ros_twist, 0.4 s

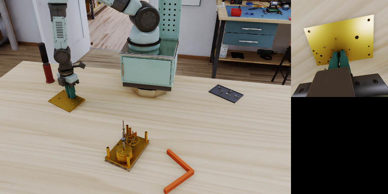R 182 -360 28, -2 1 -100, -39 -92 0, 8. Camera 1126 196 719, -81 -16 -56, -19 98 0

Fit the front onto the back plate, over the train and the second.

twist: {linear: {x: 0.046, y: -0.023, z: 0.090}, angular: {x: 0.13, y: 0.30, z: 0.00}}
gripper: {position: 0.004}
